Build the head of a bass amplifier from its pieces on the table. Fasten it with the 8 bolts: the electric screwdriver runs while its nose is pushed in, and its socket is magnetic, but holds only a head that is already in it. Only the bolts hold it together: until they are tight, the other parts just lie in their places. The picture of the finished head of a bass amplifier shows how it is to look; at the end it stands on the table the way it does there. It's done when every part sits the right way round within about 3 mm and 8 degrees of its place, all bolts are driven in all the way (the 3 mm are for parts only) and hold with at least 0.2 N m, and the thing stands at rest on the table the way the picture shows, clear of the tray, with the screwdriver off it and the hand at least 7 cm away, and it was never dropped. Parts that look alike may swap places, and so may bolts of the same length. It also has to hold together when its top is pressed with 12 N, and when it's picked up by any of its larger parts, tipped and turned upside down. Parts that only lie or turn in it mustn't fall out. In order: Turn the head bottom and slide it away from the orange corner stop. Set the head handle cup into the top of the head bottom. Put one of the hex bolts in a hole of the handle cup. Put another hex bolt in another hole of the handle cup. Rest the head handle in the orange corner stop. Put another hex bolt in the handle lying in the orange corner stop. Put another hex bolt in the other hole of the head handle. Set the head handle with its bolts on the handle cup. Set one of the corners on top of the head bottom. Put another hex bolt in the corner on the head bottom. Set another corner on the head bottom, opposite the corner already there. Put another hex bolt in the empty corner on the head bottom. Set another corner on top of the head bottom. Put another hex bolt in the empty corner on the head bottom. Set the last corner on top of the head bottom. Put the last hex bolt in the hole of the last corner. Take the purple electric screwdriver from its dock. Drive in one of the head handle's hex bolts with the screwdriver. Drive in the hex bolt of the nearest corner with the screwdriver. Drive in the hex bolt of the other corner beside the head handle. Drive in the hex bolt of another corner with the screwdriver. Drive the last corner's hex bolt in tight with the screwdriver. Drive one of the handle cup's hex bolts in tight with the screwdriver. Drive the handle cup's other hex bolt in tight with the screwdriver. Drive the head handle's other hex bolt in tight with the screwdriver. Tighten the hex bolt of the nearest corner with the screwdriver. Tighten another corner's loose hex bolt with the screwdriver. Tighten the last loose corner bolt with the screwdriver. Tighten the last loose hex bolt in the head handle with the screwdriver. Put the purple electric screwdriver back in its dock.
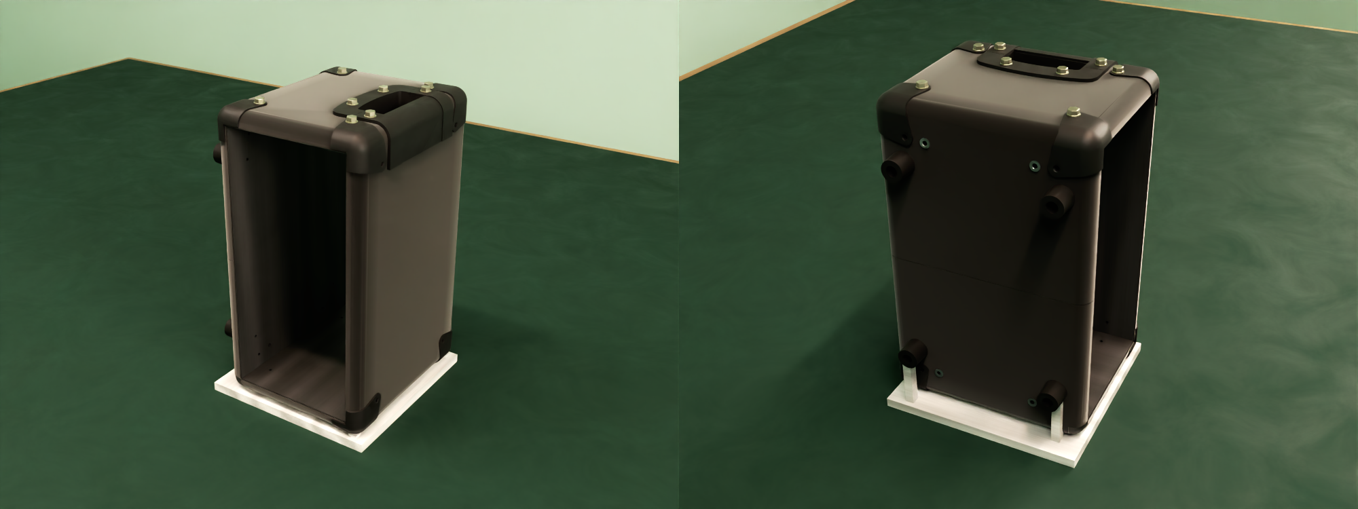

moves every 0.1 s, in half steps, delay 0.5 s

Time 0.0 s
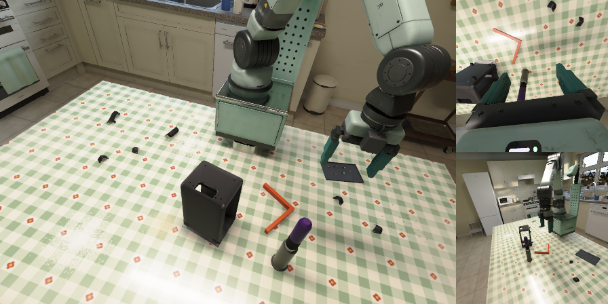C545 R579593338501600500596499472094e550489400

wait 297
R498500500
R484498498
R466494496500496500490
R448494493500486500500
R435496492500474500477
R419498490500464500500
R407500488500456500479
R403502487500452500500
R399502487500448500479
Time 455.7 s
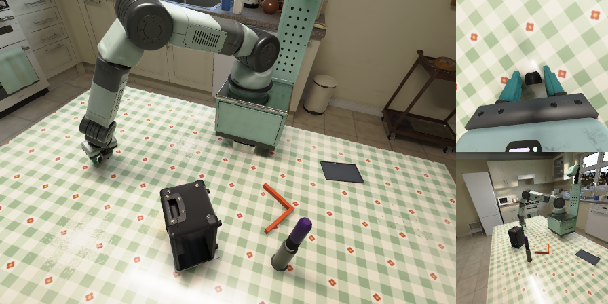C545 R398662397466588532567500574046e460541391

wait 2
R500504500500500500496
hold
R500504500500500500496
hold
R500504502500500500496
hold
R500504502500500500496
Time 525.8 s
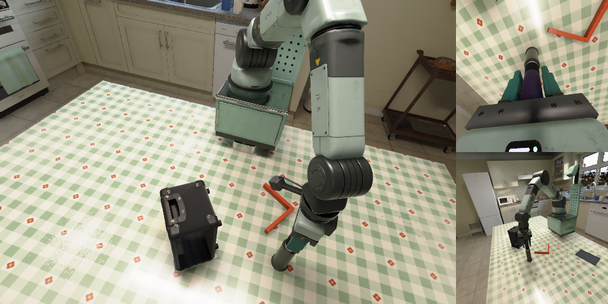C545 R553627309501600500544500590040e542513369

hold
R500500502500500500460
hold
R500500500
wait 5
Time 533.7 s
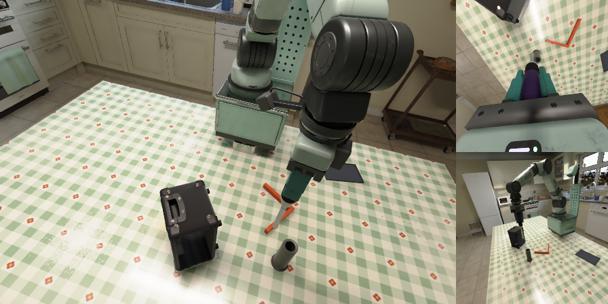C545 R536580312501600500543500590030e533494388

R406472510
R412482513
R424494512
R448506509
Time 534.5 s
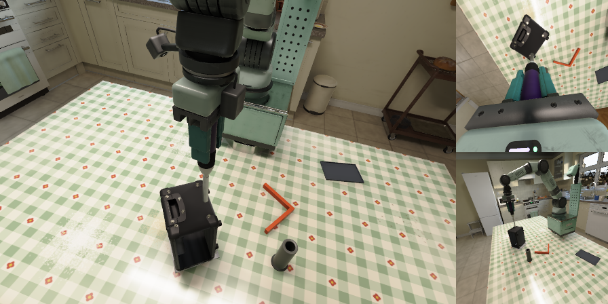C545 R498567318501600500542500591030e519491395

hold
hold
R500498500500498500500
hold
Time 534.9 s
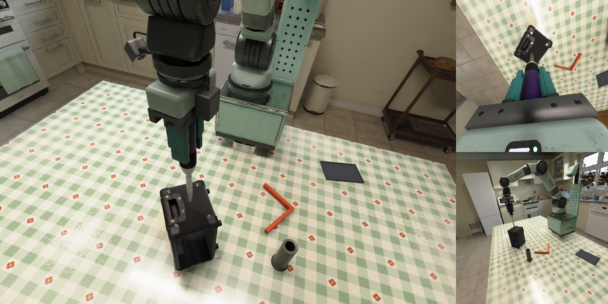C545 R491569319500600500542500591030e516491394

hold
hold
hold
hold
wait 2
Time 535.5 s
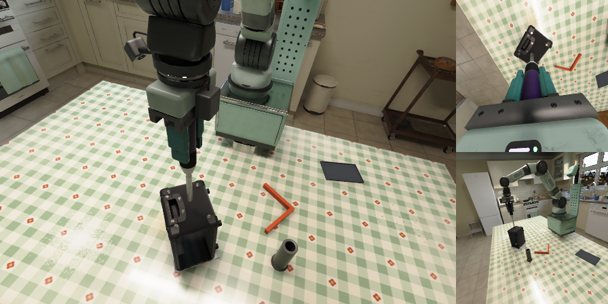C545 R491569319500600500541500591030e516491394

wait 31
R495500507
R486504518
R474508533e502490516
R466512542
R466514542
R469516534
R479520523
R493522509
R500518502
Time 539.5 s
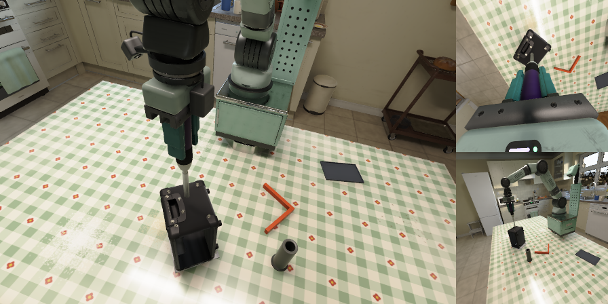C545 R489570322500600500541500591030e515490396

hold
R500500500
hold
hold
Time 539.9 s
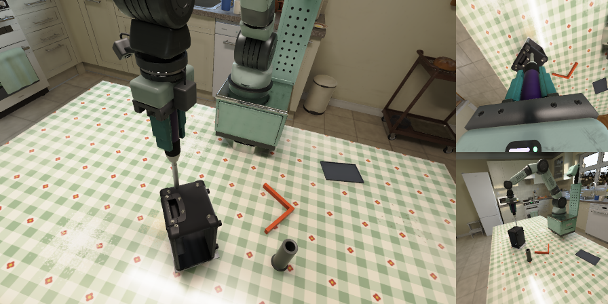C545 R482574330500600500541500591030e514488400

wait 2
R500500500
hold
R500500500
R500500500
R500502500
hold
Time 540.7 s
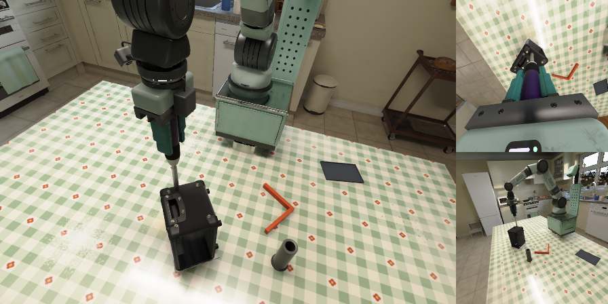C545 R482577330500600500541500591030e514489399

hold
hold
hold
hold
hold
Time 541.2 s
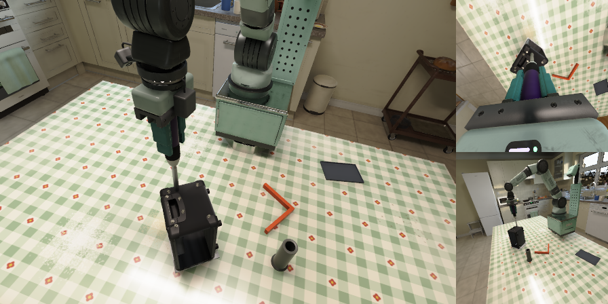C545 R482577330500600500541500591030e514489399

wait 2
R500494500
R500482500
R493476493502500496500
R480480481507500489500
R468488470510500481500
R457492460513500475500
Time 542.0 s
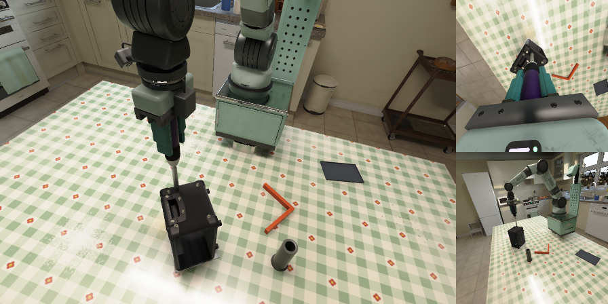C545 R482577330500600500541500591030e514489399

R453496458513500474500
R457500460513500474500
R466500467511500479500
R475502479508500487500
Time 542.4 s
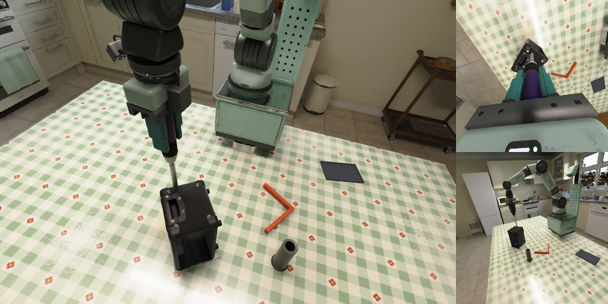C545 R480574328504600503541496591030e512491397

R487502488503500492500
hold
R498498498
hold
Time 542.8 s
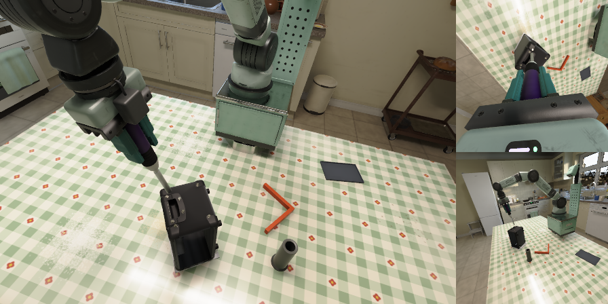C545 R471572320523597513539479590030e498506383

hold
hold
hold
hold
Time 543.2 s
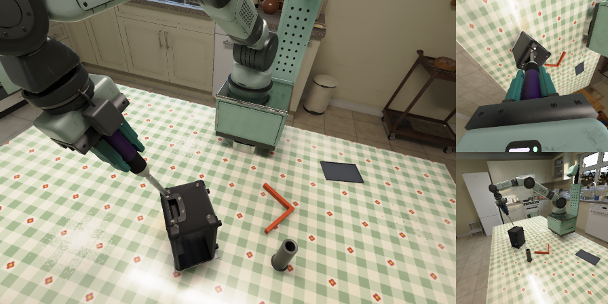C545 R468573317529594516537473589030e493515378

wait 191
R500502502
R499510504
R497518508
R497518510
hold
hold
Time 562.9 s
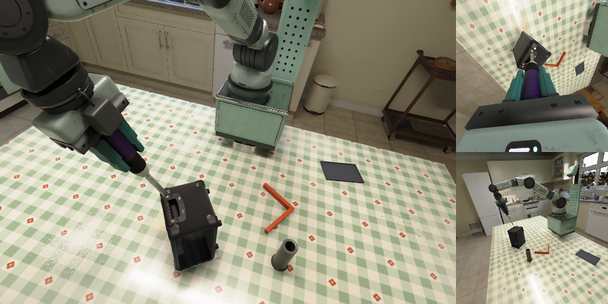C545 R468573317529594516537473589030e493515377

hold
hold
hold
R500500500
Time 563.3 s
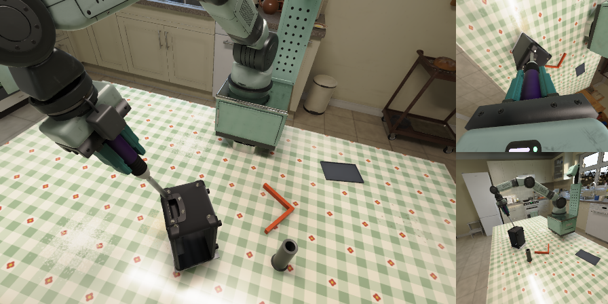C545 R467577318529594516537473589030e493514378

hold
R500500500
R500500500
R504500502500500502500
R517496508495500511500
R528492516487500523500
R534494518487500526500
R534496518487500525500
R534498518487500525500
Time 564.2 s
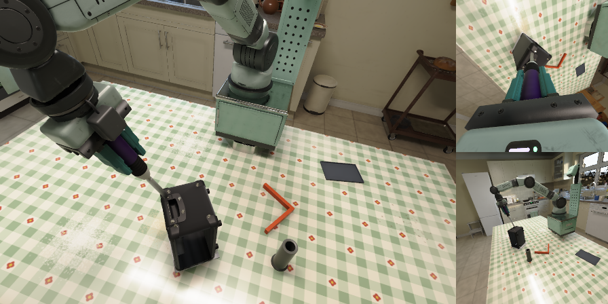C545 R467577318529594516537473589030e493514378

R532498518487500523500
R519500510
R507500505498500502500
R500500500500500500500
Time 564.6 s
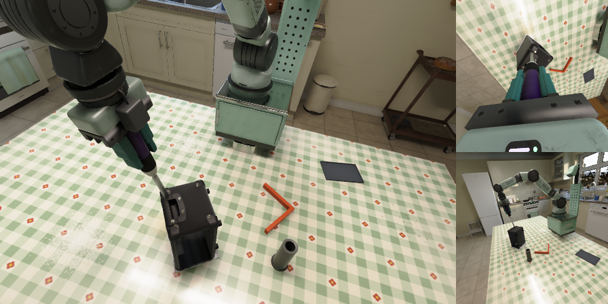C545 R472576321515598509540486590030e502502386

hold
Re485502504
hold
hold
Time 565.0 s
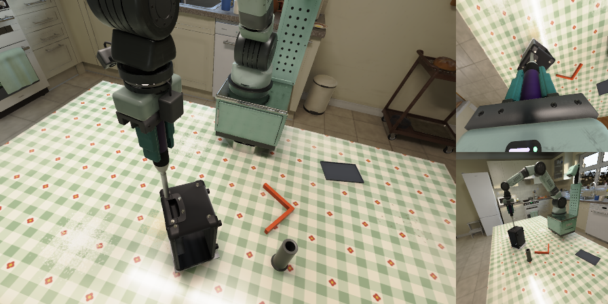C545 R478575324500600500541500591030e511492395

R500500500
R500504500
R498506500
R498508500
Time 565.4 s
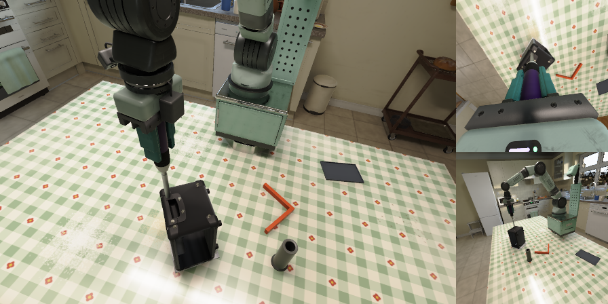C545 R478576324500600501541500591030e510492395

hold
R500508500
hold
hold
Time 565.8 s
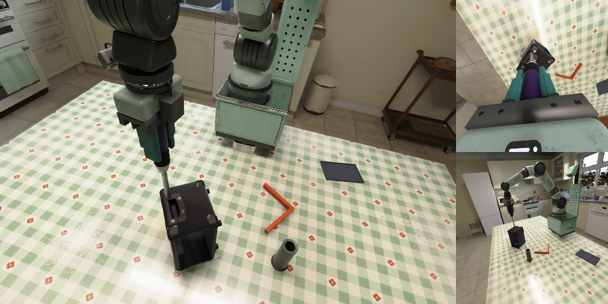C545 R478576324500600500541500591030e510492395

R500508500
hold
hold
hold
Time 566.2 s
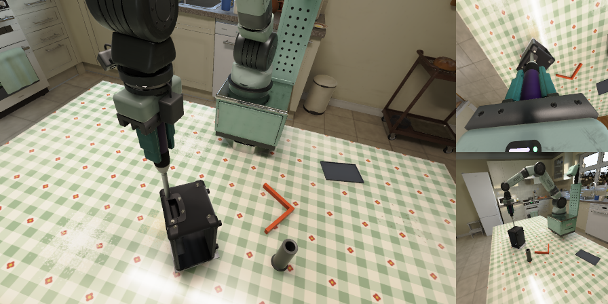C545 R478576324500600501541499591030e509492395

hold
hold
hold
Re490502503
